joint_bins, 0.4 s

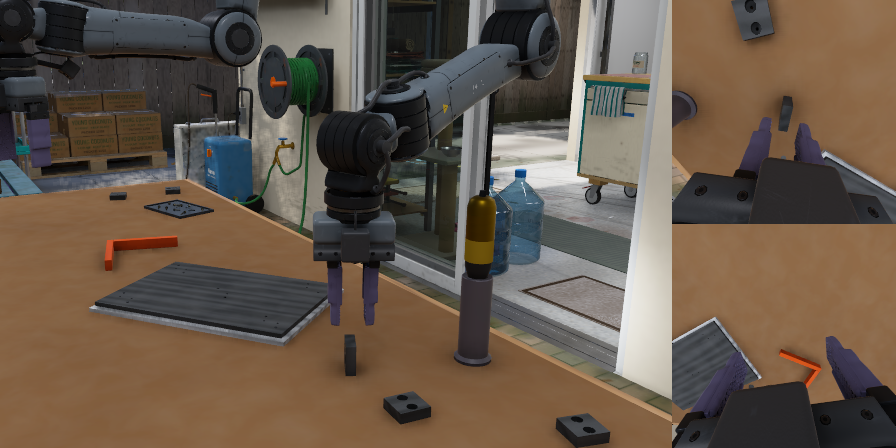R joints 6 2 18 93 0 -99 -18, 446 -381 216, 0 0 -100, 0 -100 0, 94. L joints -9 1 -7 87 1 -78 46, 361 208 75, 0 0 -100, 65 -76 0, 30. Torso joints 648. Base. Camera 1005 689 400, -76 -60 -26, -62 78 1

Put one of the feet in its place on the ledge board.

128 128 128 128 128 128 128 255 130 128 129 122 128 132 128 82 128 128 128 128
